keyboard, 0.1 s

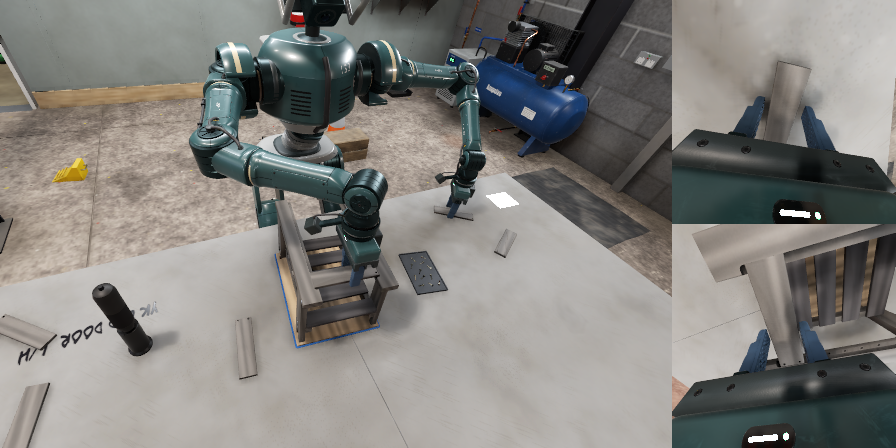R 85 525 414, 2 100 0, -30 0 95, 42. L 492 719 877, 0 100 0, 20 -1 98, 52. Base. Camera 735, 7 69 72, 99 -10 0

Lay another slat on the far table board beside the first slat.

L> d1
